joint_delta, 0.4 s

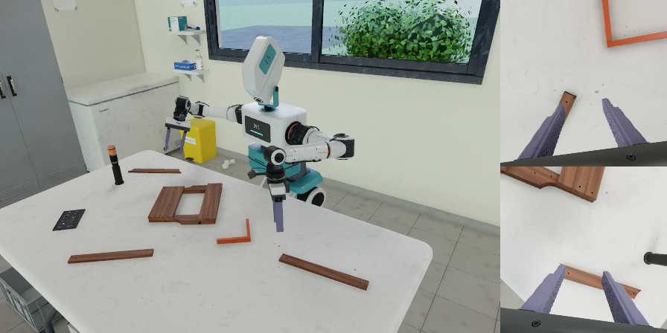R joints 81 68 -55 117 -96 101 -15, 459 -330 143, 34 0 -94, 81 -50 30, 66. L joints 131 71 -123 88 -87 95 -21, 456 513 117, 6 14 -99, -55 -82 -15, 67. Torso joints 203. Base. Camera 1161 1328 875, -53 -73 -44, -80 60 -4

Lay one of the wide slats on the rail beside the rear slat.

R503499501498502503500500 L470447451331489506134500 T498 B500500500
